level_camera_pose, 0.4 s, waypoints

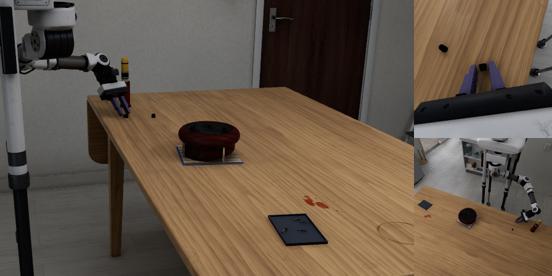R -304 564 2165, 49 75 -44, -67 0 -74, 24. Base. Camera 1347, 1 29 96, 100 -3 0
R424641791549575456433500426024 B500500500

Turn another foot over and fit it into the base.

R424642791562554443432500427024
